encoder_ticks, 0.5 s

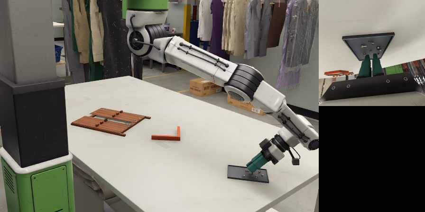R joints 77 78 -129 57 -63 91 17, 593 -307 34, -50 46 -74, -67 -74 -1, 10. Torso joints 448. Base. Camera -409 -952 644, 61 72 -32, 77 -64 3
2921,2934,582,2695,1330,3086,2240,10,448,0,0,2048

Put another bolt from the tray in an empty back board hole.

2866,2893,568,2566,1357,3160,2181,10,448,0,0,2048
